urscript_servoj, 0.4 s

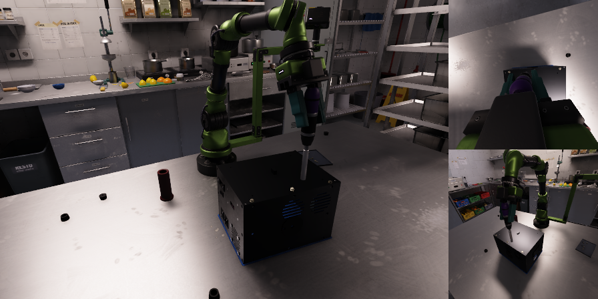R joints -4 14 -4 74 -22 81 -21, 499 11 350, 41 1 -91, -2 -100 -2, 35. Camera 886 -369 524, -83 38 -42, 43 90 -3
servoj([-0.0778, 0.2492, -0.0726, 1.2832, -0.3811, 1.4148, -0.3724])
rq_move(161)

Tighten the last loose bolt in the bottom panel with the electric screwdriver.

servoj([-0.0636, 0.2476, -0.0755, 1.2824, -0.3761, 1.4162, -0.4048])
rq_move(188)
